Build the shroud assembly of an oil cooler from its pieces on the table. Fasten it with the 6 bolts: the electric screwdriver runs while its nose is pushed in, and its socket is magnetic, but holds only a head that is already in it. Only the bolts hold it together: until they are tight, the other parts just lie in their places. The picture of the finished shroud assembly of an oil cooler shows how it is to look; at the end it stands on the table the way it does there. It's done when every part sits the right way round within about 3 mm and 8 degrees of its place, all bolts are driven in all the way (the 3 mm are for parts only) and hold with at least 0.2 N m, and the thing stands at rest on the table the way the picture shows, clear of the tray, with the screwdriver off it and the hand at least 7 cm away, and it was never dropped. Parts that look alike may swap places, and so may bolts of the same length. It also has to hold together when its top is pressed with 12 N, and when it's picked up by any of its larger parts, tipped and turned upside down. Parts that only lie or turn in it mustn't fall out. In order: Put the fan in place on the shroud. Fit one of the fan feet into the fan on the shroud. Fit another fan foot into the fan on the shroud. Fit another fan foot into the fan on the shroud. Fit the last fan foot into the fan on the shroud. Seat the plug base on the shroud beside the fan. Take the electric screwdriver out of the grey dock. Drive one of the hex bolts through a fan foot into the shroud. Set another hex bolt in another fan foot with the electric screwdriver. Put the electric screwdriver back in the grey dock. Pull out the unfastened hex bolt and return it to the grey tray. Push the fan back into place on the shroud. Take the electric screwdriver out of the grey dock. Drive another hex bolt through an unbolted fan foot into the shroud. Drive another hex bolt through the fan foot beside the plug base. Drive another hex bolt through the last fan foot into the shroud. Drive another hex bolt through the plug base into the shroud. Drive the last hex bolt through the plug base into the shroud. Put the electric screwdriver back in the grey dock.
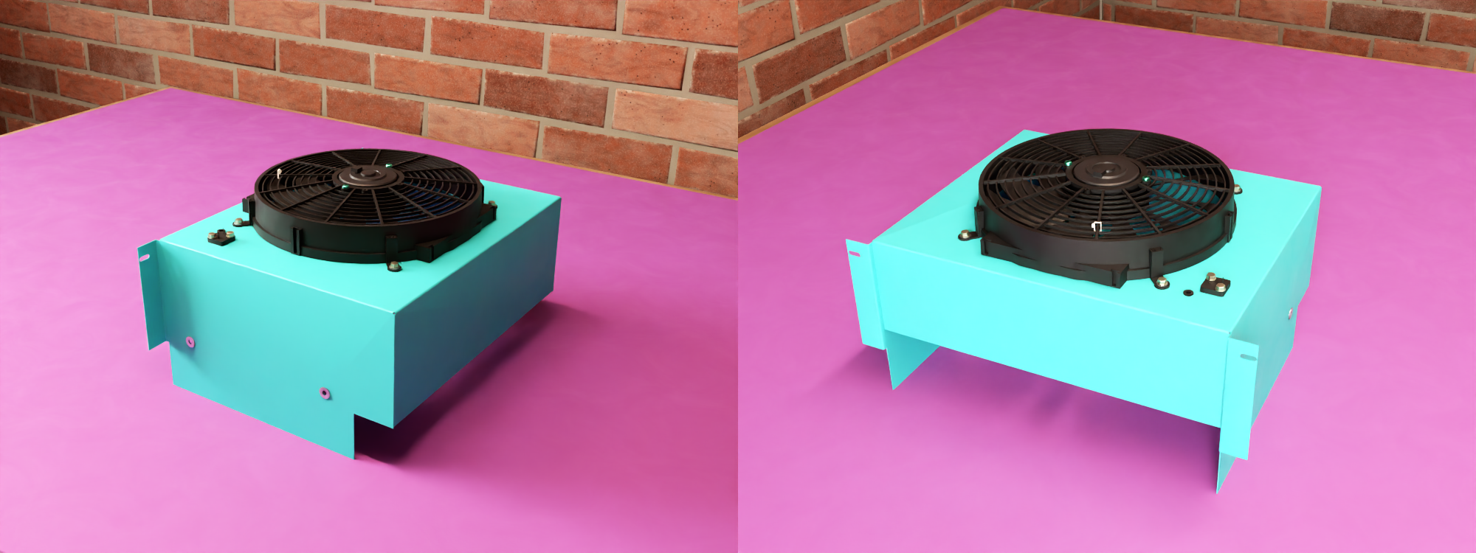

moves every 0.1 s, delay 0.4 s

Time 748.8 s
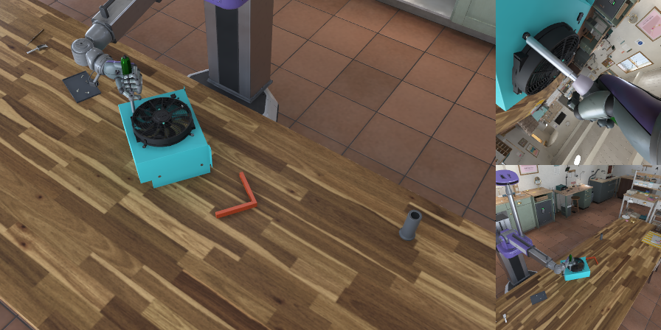C550 R412769540533511406593513534000t534564602i519532575m506529574r492526569l480529564e383753599

Rt499505497
hold
R501502502
hold
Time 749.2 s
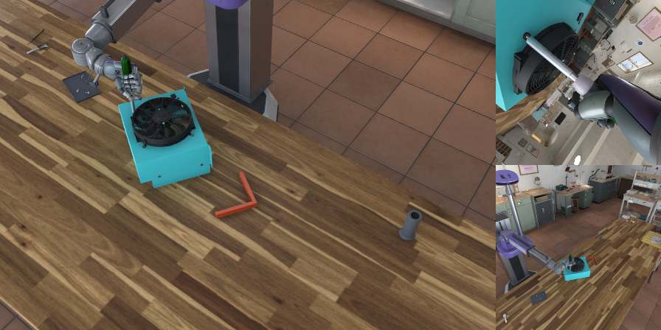C550 R412769540533511406593513534000t534565602i518532575m506529574r492526569l480528564e383753599

R501503501
Rt499505497
hold
Rt499506497l502500493
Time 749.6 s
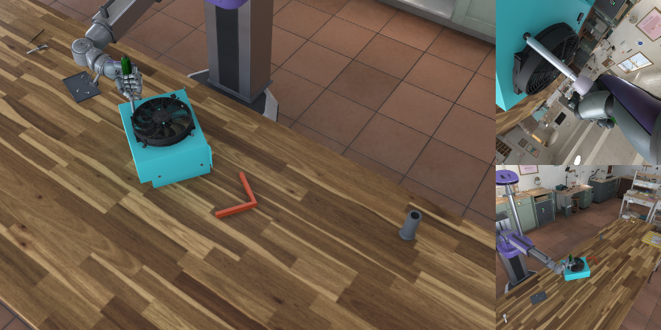C550 R412769540533511406593513534000t534565602i519532575m506529574r492526569l480528564e383753599

R501503501
hold
hold
Rt498506496
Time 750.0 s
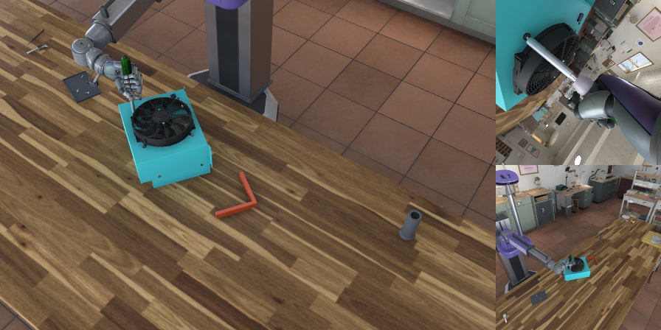C550 R412769540533511406593513534000t535565602i519532575m506529574r492526569l480528564e383753599

R501504501
hold
hold
Rt499506496
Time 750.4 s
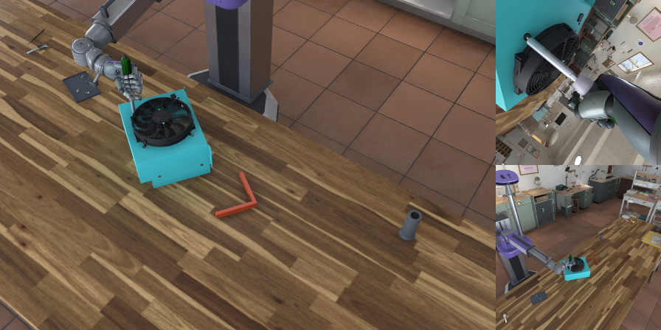C550 R412769540533511406593514534000t535565602i519532575m506529574r492526569l480528564e383753599

hold
hold
hold
hold
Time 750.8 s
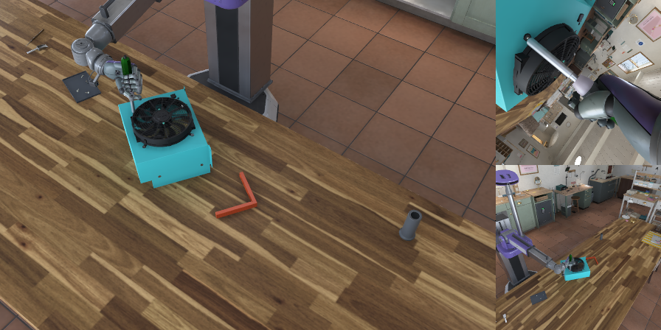C550 R412769540533512406593514534000t534565602i518532575m506529574r492526569l480528564e383753599

hold
Rl503500493
Rt499505496
hold
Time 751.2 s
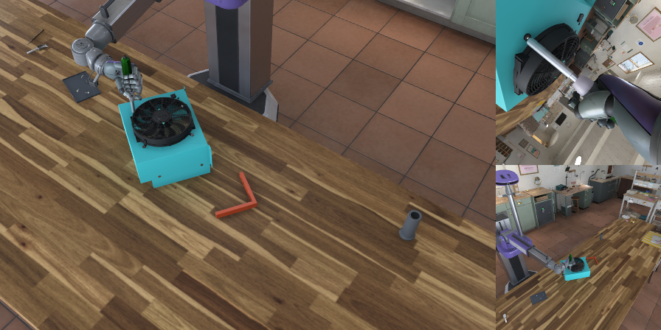C550 R412769540533512406593514534000t534565602i518532575m506529574r492526569l480528564e383753599

hold
hold
hold
R501501501
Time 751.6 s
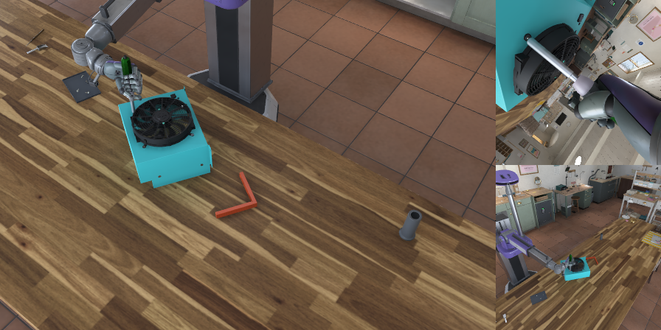C550 R412769540533512406593514534000t534566601i518532575m506529574r492526569l480528564e383753599

hold
hold
Rt498504498
R502503501l502500494
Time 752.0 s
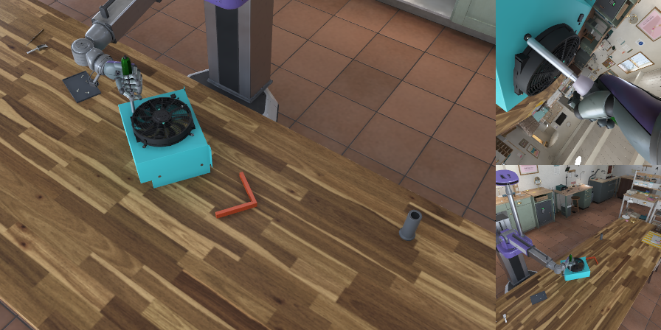C550 R412769540533512406593514534000t535566601i518532575m506529574r492526569l480528564e383753599

hold
R501503501
hold
R501504501
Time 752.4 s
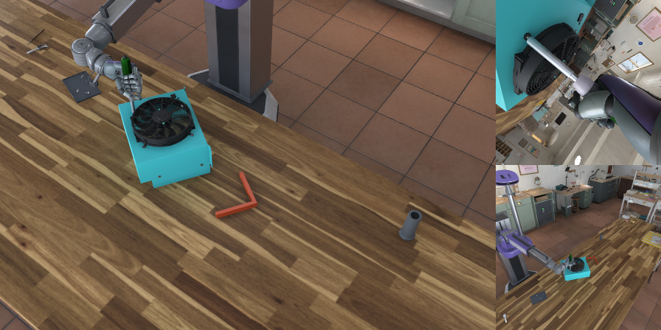C550 R412769540533511406593513534000t534566601i518532575m506529574r492526569l480528564e383754599

hold
hold
Rt499504498
hold
hold
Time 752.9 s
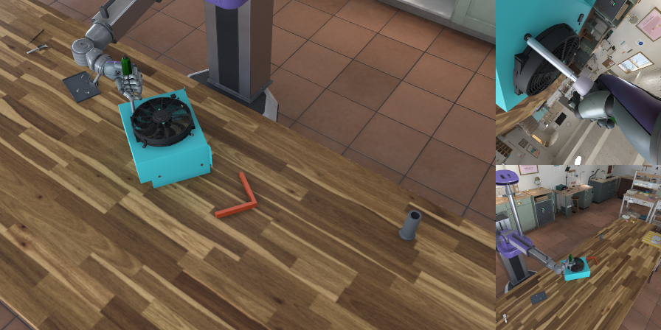C550 R412769540533512406593514534000t534566601i518532575m506529574r492526569l480528564e383754599

hold
hold
hold
Rl503501494
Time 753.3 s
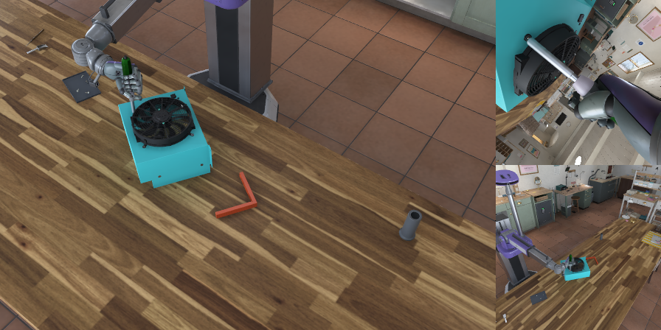C550 R412769540533512406593514534000t534565602i518532575m506529574r492526569l480528564e383754599

hold
hold
hold
hold
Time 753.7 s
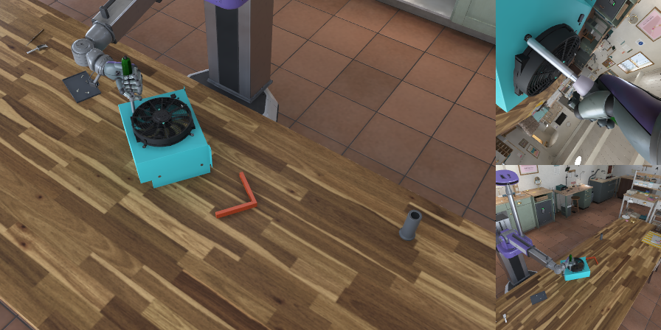C550 R412769540533512406593513534000t534565602i518532575m506529574r492526569l480528564e383754599

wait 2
R501501501
hold
Rt499505497
hold
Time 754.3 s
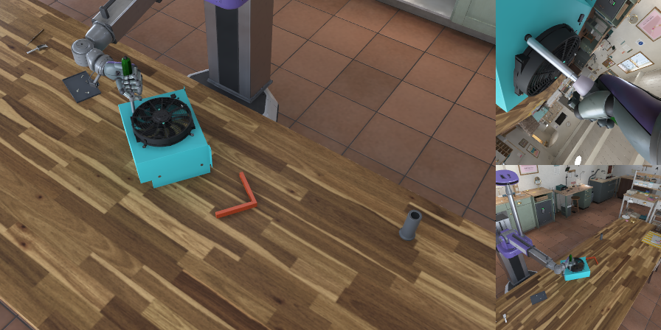C550 R412769540533511406593513534000t534565602i518532575m506529574r492526569l480529564e383754599

R501502501
R501503501
hold
R501503501
Rl502500494
hold
R500503501t499504497
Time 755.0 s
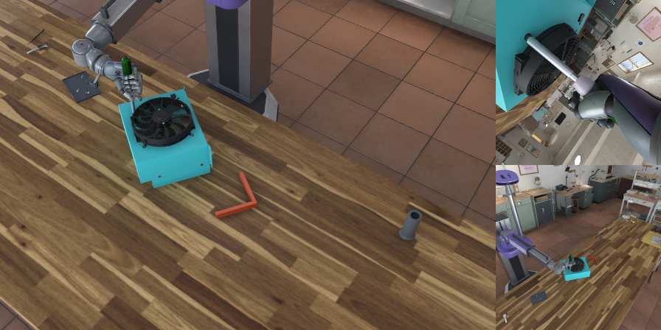C550 R412769540533511406593513534000t535565602i518532575m506529574r492526569l480529564e383754599

hold
R501504501
hold
hold
hold
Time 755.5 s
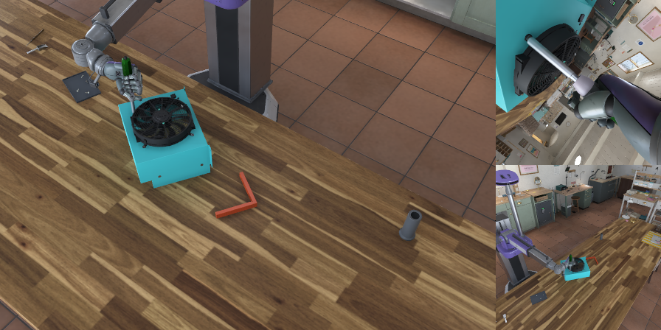C550 R412770540533511406593513534000t535566602i518532575m506529574r492526569l480528564e383754599

hold
Rt498504498l503500493
hold
hold
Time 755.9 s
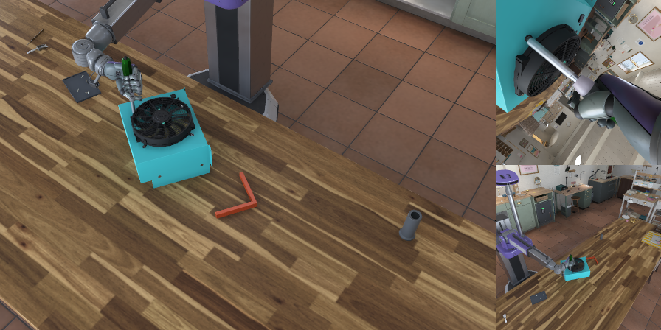C550 R412770540533512406593513534000t535566601i518532575m506529574r492526569l480528564e383754599

hold
hold
hold
R501502501
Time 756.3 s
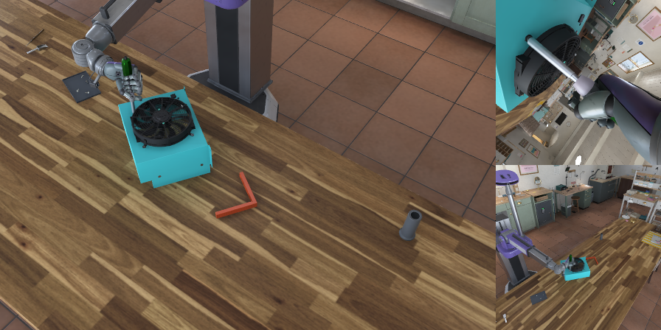C550 R412770540533512406593513534000t534565602i518532575m506529574r492526569l480528564e383754599

R501501501
R501500501
hold
hold
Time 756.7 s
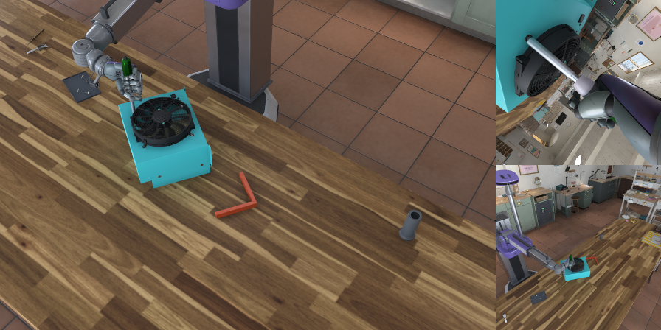C550 R412770540533512406593513534000t534565602i518532575m506529574r492526569l480528564e383754599

R501502501t499504498
R501503501
R501503501
R501503501t499504497
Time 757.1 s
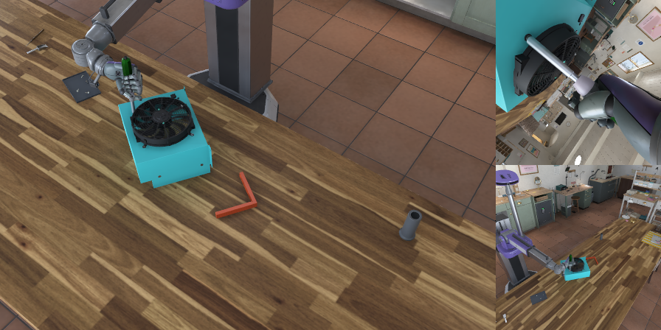C550 R412769540533511406593513534000t534565602i518532575m506529574r492526569l480528564e383754599

hold
R501503501l503500494
hold
R501504501
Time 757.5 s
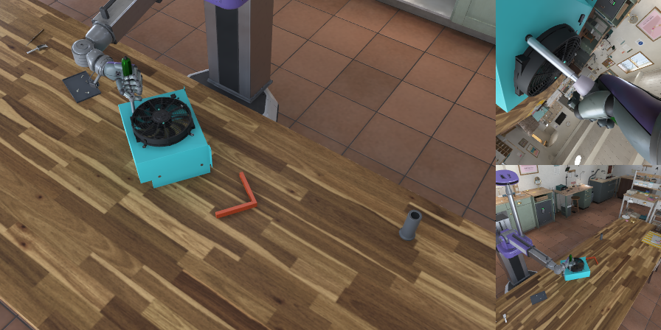C550 R412770540533512406593513534000t534565601i518532575m506529574r492526569l480528564e383754599

hold
Rl502500494
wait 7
Rt500504498
hold
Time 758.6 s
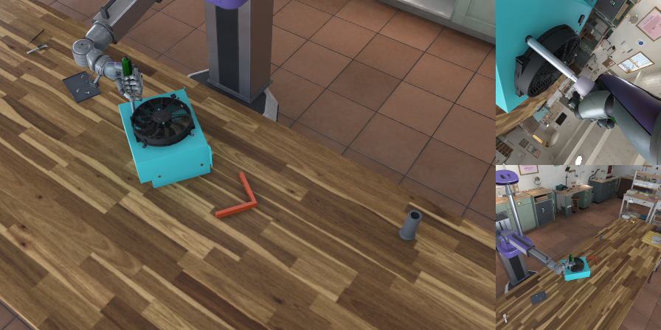C550 R412770540533512406593513534000t534565601i518532575m506529574r492526569l480528564e383754599

hold
R499501501
R497498501
R496496501
R496494501
R496491501
R497487501l503501494
R498483502t498503498
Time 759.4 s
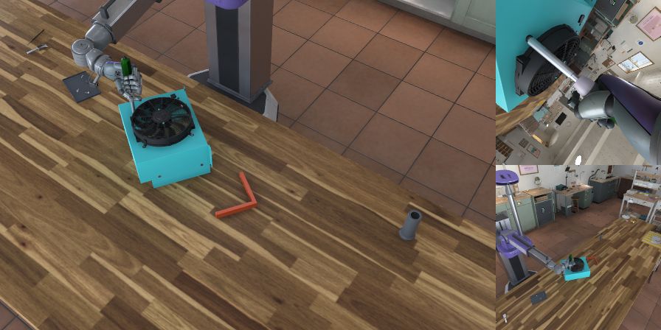C550 R412769540533511406593513534000t535566602i519532575m506529574r492526569l480528564e382754599

R499482502t498502498
R500487502
Rt499502499
hold
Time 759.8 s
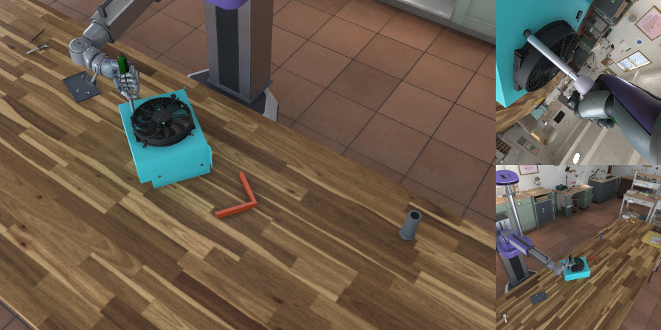C550 R410766539533509406593512534000t535566601i519532575m506529574r492526569l481528564e381751599

hold
Rt499502499
hold
Rl502501493
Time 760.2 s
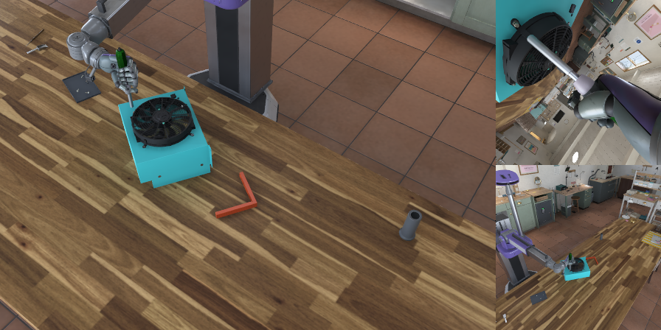C550 R410762539532509406594512533000t535566601i519532575m506529574r492527569l481529564e381749599

hold
hold
Rt499501499
hold
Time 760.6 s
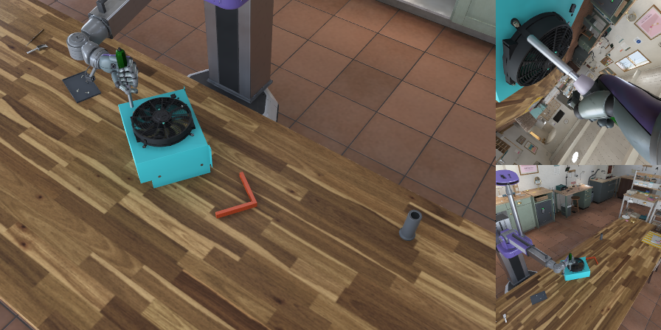C550 R410762539532509406594512533000t535566601i519532575m506529574r492527569l481529564e381749599

hold
Rt499502500
hold
hold
hold
Rl502501494
hold
hold
Rt499502498
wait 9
Rl502500493
hold
hold
hold
hold
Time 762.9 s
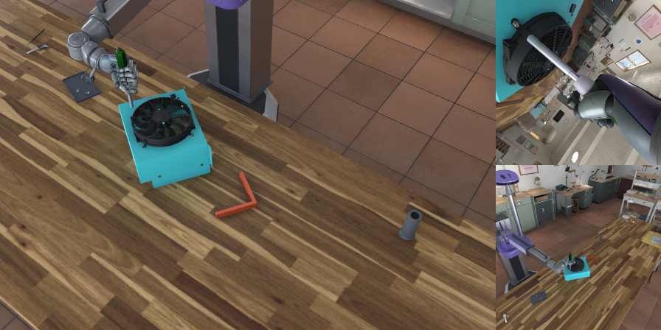C550 R410762539532509406594512533000t535565601i519532575m506529574r492527569l481529564e381749599

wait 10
Rt499502500l502501494
hold
hold
hold
hold
Rt498503498
hold
hold
hold
hold
Rt499502498
hold
hold
hold
hold
Rl502500493
hold
hold
hold
hold
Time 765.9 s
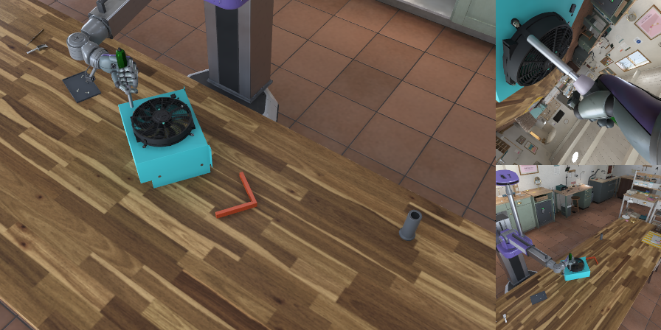C550 R410762539532509406594512533000t535566601i519532575m506529574r492527569l481529564e381749599

hold
hold
Rt499502500
hold
hold
Rt499502499
hold
Rl502501494
Rt499502498
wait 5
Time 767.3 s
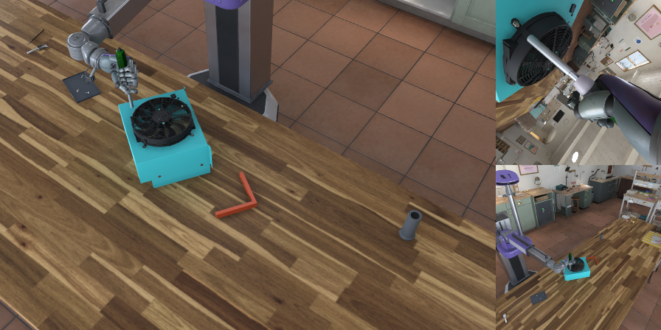C550 R410762539532509406594512533000t535565601i519532575m506529574r492527569l481529564e381749599

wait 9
Rt499502500l502500493
hold
hold
hold
hold
Rt499502498
hold
hold
hold
Rt499502499
hold
Rl502501494
hold
hold
hold
hold
hold
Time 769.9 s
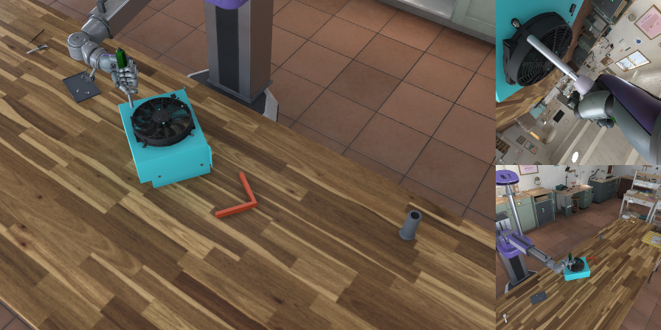C550 R410762539533509406594512533000t535565602i519532575m506529574r492527569l481529564e381749599

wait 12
Rl502500493
hold
hold
hold
hold
hold
hold
hold
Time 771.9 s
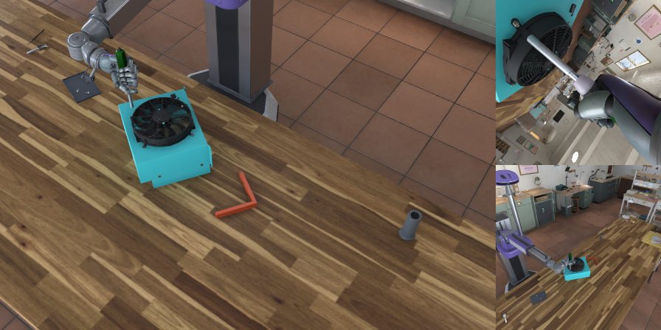C550 R410762539532509406594512533000t535565602i519532575m506529574r492527569l481529564e381749599

hold
hold
hold
Rl502501494
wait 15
Rt499503499
hold
hold
hold
Rl502500493
hold
Rt498502499
Rl502500494
hold
hold
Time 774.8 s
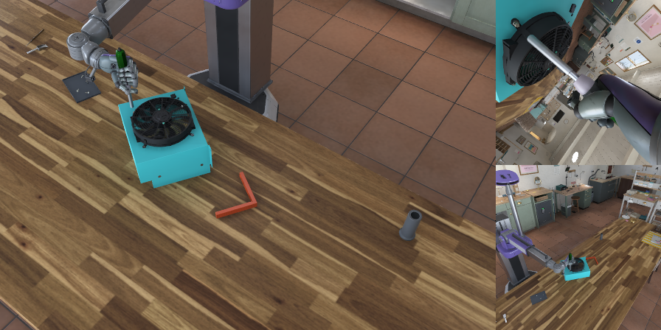C550 R410762539532509406594512533000t535566602i519532575m506529574r492527569l481529564e381749599

hold
hold
hold
hold
Rt499502498
hold
Rl502501494
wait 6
Rt499501500
hold
Rl502501493
hold
Rt499502499
hold
hold
hold
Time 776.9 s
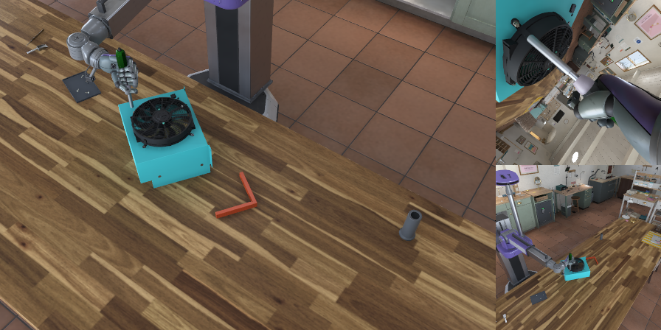C550 R410762539532509406594512533000t535565602i519532575m506529574r492527569l481529564e381749599

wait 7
Rl502500493
hold
hold
hold
hold
Rl502501494
hold
hold
hold
Rt499503498
hold
hold
hold
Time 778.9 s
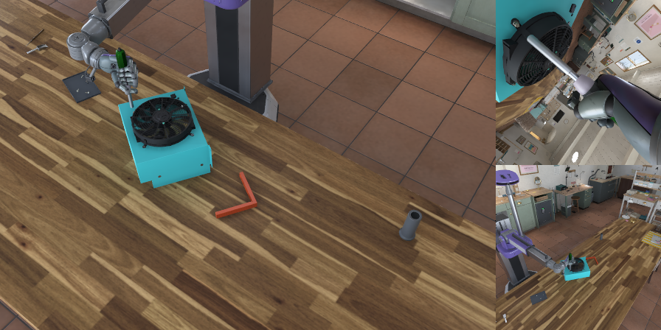C550 R410762539532509406594512533000t535566602i519532575m506529574r492527569l481529564e381749599

hold
hold
Rt499502499
hold
hold
hold
hold
hold
hold
hold
hold
hold
Rl502500493
Rt499501499
hold
hold
hold
hold
hold
hold
hold
Rt500502500l502501494
hold
hold
hold
Rt499503498
Rl502501493
hold
hold
hold
Rt498502499
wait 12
Rt499502498
hold
hold
hold
hold
hold
Rt499501500
hold
hold
hold
hold
hold
hold
hold
hold
hold
hold
hold
Rl502500494
hold
hold
hold
Rl502501494
hold
hold
hold
hold
hold
hold
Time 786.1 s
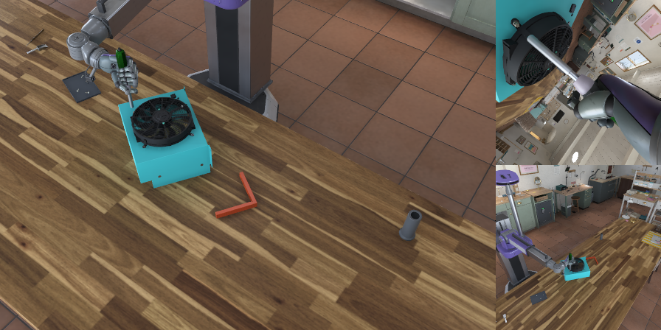C550 R410762539532509406594512533000t535565602i519532575m506529574r492527569l481529564e381749599

hold
hold
hold
hold
hold
hold
Rl502501493
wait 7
Rl502500493
hold
hold
hold
hold
Rl502501494
hold
hold
hold
hold
Rt498502499
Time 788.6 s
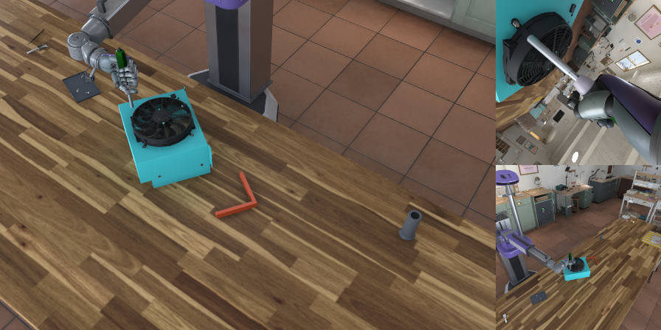C550 R410762539532509406594512533000t535565602i519532575m506529574r492527569l481529564e381749599

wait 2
Rt499502499
R500503502
R500509503500500500500
R500510503
R500508502
R500504502
hold
